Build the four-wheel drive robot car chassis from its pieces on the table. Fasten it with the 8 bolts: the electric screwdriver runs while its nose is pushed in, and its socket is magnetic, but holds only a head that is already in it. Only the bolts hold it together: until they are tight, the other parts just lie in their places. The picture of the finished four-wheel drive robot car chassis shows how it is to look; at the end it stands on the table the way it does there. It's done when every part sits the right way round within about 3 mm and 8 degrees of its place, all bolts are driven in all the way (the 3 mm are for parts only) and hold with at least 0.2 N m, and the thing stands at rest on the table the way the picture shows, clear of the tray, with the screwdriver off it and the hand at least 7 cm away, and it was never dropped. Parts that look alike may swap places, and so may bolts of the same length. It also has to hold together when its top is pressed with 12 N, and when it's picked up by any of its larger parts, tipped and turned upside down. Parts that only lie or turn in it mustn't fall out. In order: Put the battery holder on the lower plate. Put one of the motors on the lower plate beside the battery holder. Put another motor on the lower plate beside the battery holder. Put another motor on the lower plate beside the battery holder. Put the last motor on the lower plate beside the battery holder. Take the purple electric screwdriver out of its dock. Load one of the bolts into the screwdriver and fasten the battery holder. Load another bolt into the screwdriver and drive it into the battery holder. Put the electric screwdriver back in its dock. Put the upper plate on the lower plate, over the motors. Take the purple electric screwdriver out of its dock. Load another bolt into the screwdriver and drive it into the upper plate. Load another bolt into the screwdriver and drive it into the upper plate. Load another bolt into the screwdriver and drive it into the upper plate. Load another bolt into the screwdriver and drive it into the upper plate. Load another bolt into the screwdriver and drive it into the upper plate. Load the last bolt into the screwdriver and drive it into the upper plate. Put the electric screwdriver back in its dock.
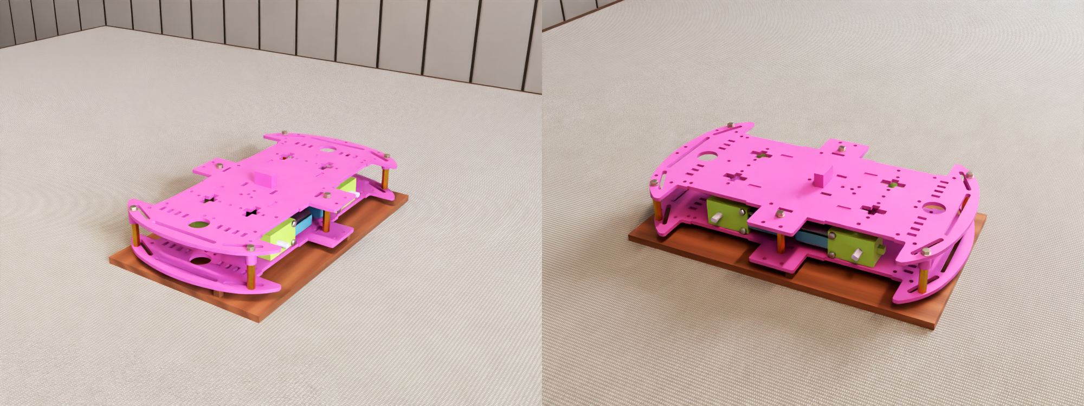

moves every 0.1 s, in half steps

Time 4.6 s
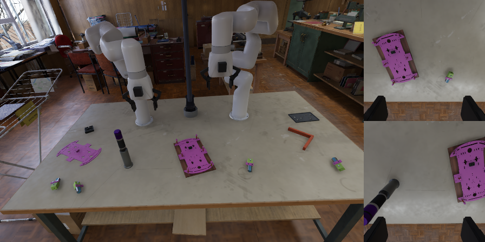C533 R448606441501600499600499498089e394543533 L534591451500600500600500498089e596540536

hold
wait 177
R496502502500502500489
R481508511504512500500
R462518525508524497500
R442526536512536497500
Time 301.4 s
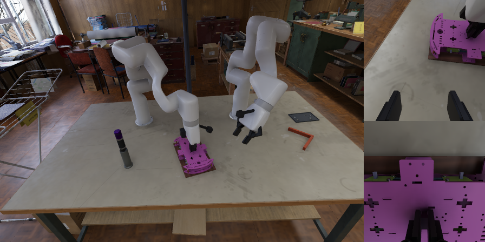C533 R499664434500600500526500403008e435548498 L554639420443578475462502592060e599540525

hold
hold
R500500502
hold
hold
hold
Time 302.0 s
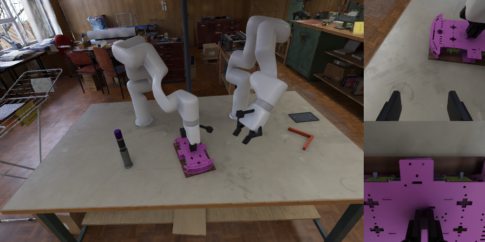C533 R499664434500600500526500403008e435548498 L554640420443578475462502592060e599540524

hold
Re492502493
hold
hold
hold
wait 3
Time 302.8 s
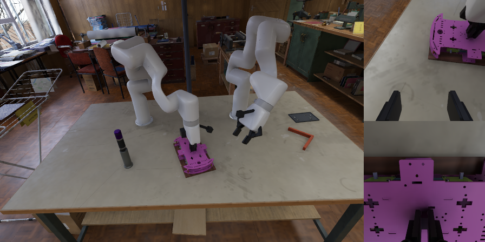C533 R499664434500600500526500403008e434548497 L554640420443578475462502592060e599540524

hold
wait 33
R500502500500500500515
R500502500500500500512
hold
hold
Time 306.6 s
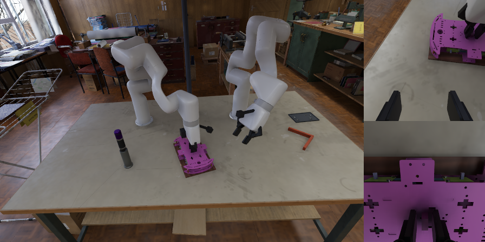C533 R499664435500600500526500403020e434548497 L554640420443578475462502592060e599540524

hold
hold
R500494500
R500476500
R498454498500502500500
R488438497500510500500
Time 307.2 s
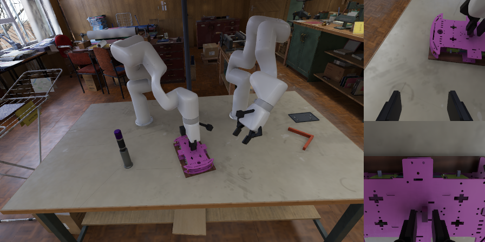C533 R499659434501600500525500403020e433547499 L554640420443578475462502592060e599540524

R472432498500520500540
R450430497500534500500
R432430496500548502500
R421430493502556502500
R423432493502558500500
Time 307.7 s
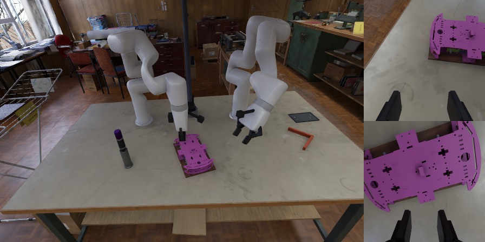C533 R486641434500600499492499400039e427541514 L554640420443578475462502592060e599540524

R419436491500560500500
R423448493502556502500
R435460494502546502500
R449470493502538500500
R462476496500532500500
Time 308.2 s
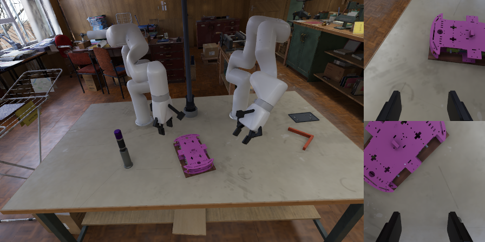C533 R468628432501600500448500414060e423539525 L554640420443578475462502592060e599540524

R458476497500532502500
R444470496500542502500
R426468495500554500500
R424468495500556500500
R434476496502550500500
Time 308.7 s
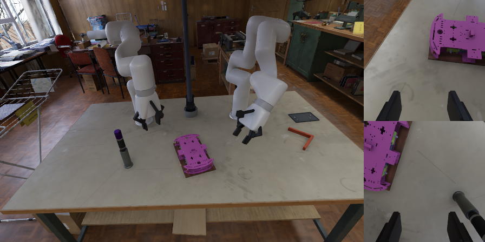C533 R452620431500600499418500443060e421539531 L554639420443578475462502592060e599540525

R452482495502536500500
R460486497500530500500
R454486497500536502500
R434484496500548502500
R413486494500560500500
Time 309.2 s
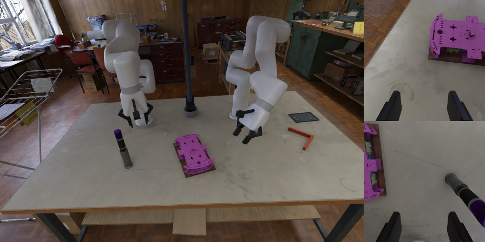C533 R438616430500600500403500476060e421539534 L554640420443578475462502592060e599540524

R403490492500568500500
R403494492500568500500
R419496491500558500500
R437498492500544500500
R462502496500528502500
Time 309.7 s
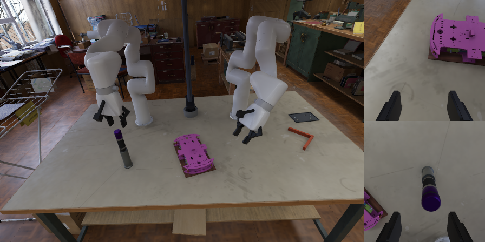C533 R415615428501600500405501530060e420539534 L554639420443578475461502592060e599540525

R480500497500514502500
hold
R500500500500500500500
hold
hold
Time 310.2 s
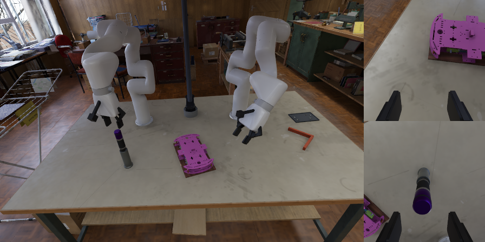C533 R413614428500600500407500537060e420539533 L554639420443578475462502592060e599540524

hold
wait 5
R500502500
R502514500
R502530502
R504542502
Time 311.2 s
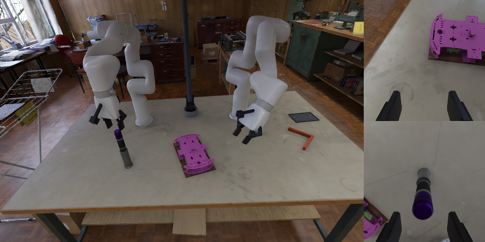C533 R413619428500600500407500536060e420539533 L554639420443578475462502592060e599540524

R502546500
R504550500
R504552502
R506548500
R504542498
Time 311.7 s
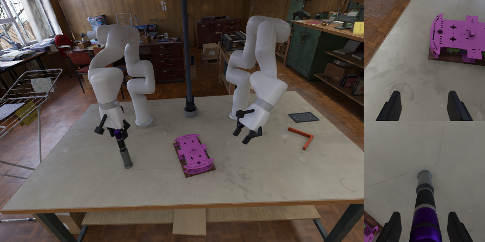C533 R414631427500600500407500536060e420539530 L554639420443578475462502592060e599540525

R502530498
R500516500
hold
hold
R498500500498500500460
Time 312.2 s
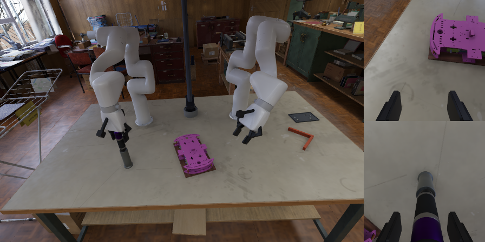C533 R414635427500600500407500536060e419539528 L554640420443578475462502592060e599540524

R500500500498500500460
R500500500500500500460
R500500500500500500460
R500500500500500500460
R500500500500500500461
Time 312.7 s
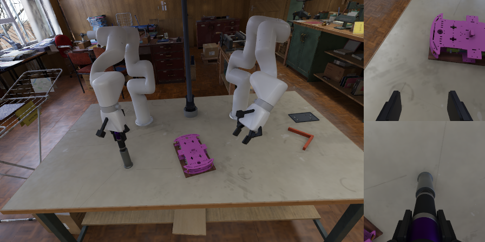C533 R414635428500600499407500536032e419539529 L554640420443578475462502592060e599540524

hold
hold
hold
hold
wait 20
R500494500 L504500502502496500460
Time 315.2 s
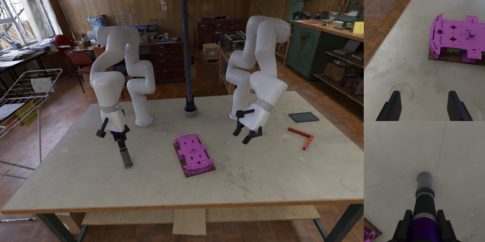C533 R414635427499600499407500536031e419539529 L554640420443578475462502592060e599540524

R502476500 L519504513510488503460
R502452500 L540508525518476507460
R498426498 L561512540529462508460
R494412498 L571514552535454510461
R494404496 L582516557539448512500
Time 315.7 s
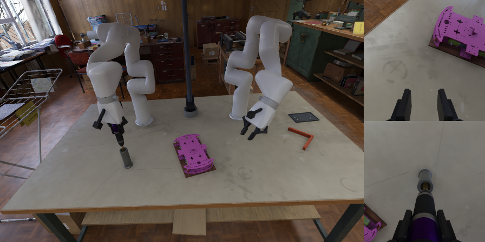C533 R414624428500600499407500536031e420539533 L563641426445580475443486581034e603542533

R498404496 L584516561541448511500
R512406499502500498500 L586518563541448511500
R532416498502500496500 L586520565539448510500
R568452492501500492500 L584518563539448508500
R599486484503500486500 L586516563538446506500
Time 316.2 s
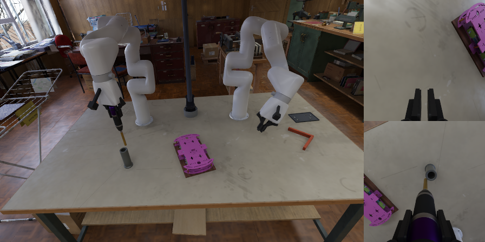C533 R421601427504600499407504536031e420539534 L588646444449583478416456530008e600544547

R611508483503500484500 L586516561536450502500
R609506483501500484500 L594518562536448502500
R605504485501500484500 L592520560536450500500
R605508485503500484500 L594520562536448500500
R606506489501500484500 L592516562534450498500
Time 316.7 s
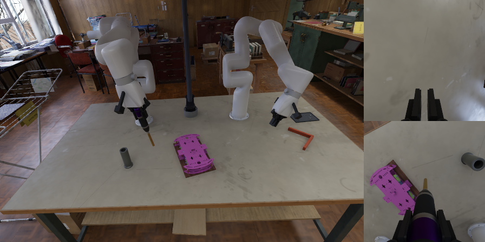C533 R446603423516599502408515537031e421539526 L609651458456588482414453480008e591543550

R604506491501500484500 L592514562532450498500
R610510489501500484500 L592514564530448498500
R609512487503502484500 L590516564530448496500
R609508487501500484500 L590516564528450496500
R605504487501500484500 L590516564528450494500
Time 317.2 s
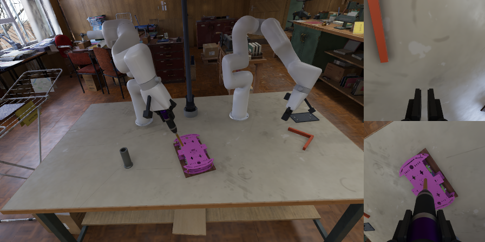C533 R478606419531595504411528537031e423540517 L635655477465593488439468428008e588541542

R602502489501500484500 L592516562526450494500
R604504489501500484500 L592518560524450496500
R607508487501500484500 L590516558520448497500
R607510485501500484500 L584516559518448495500
R601510487501502484500 L584518559518448495500
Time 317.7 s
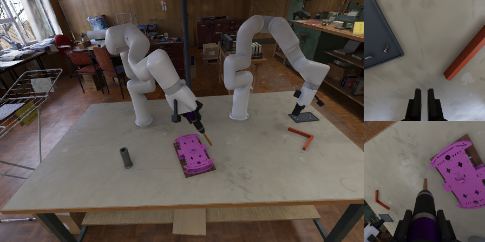C533 R506608416544590506416539538031e427543505 L659659493473596492479486403008e593539528

R592508490501500486500 L584522559516448497500
R569504489501500488500 L586522561514448495500
R543502489501500492500 L584522561512448495500
R520498493 L578526555510452495500
L565530546508462497500
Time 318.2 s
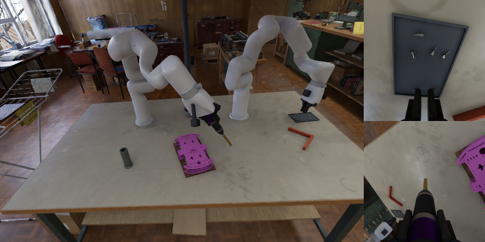C533 R522609414552585507420545538031e430547497 L680665509479597493525498403008e606545508

L536534526506478498500
L513534509
L500522500
hold
L500500498
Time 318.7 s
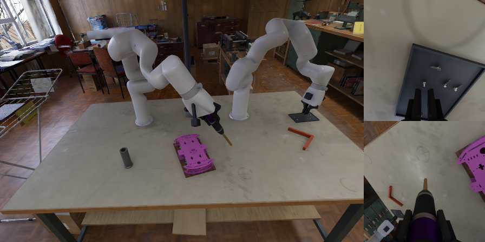C533 R522609414552585507420546538031e430547498 L685672512480598493535500406008e613549503

hold
hold
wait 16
L498504500
L494514498
L492518499
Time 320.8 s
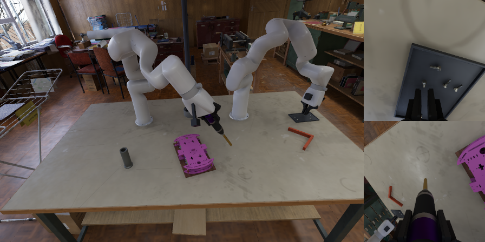C533 R521609414552585507420546538031e430547498 L685673512481598493534500406008e613549502

L496512498
L502506500
L500506500
L500506500
L500504500
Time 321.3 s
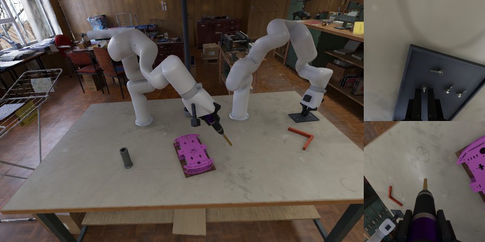C533 R522609414552585507420546538031e430547498 L684675512481598493534500406008e614550501

hold
L498506500500500500492
hold
hold
hold
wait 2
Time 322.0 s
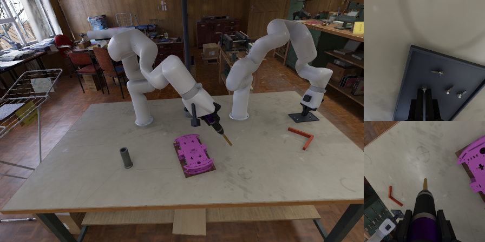C533 R522609414552585507420546538031e430547498 L684675512481598493535500406002e614550501

hold
L498500498
L498492498e494498496
L498484498
L502478500
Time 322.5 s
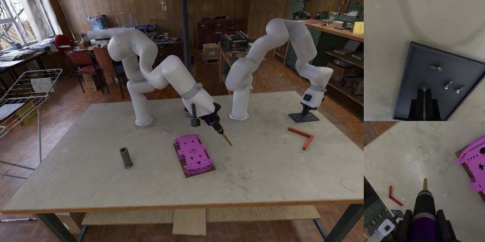C533 R522609414552585507420545538031e430547498 L684673512481598493534500406002e613549501

L502484502
hold
hold
L500500500
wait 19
L498494496498502500500
L489478491496508500500
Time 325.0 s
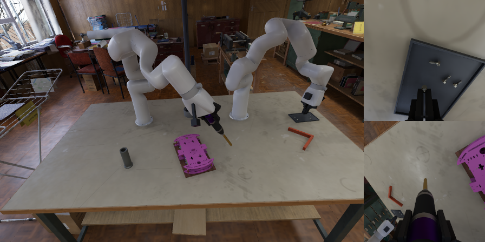C533 R522609414552585507420545538031e430547498 L684671512481598492533499406002e611548503

L475466480490520501500
L447472459478538503500
L424484445470554506500
L412488434466564506500
L413486431464566506500
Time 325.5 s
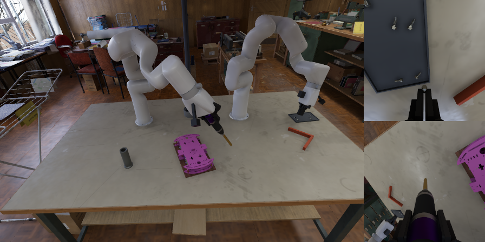C533 R522609414552585507420545538031e430547498 L667665499472594481492478403002e602542515

L413488431464564506500
R500498500 L416490433464564504500
L416492433464564500500
L416492435464560498500
L412492434464560496500
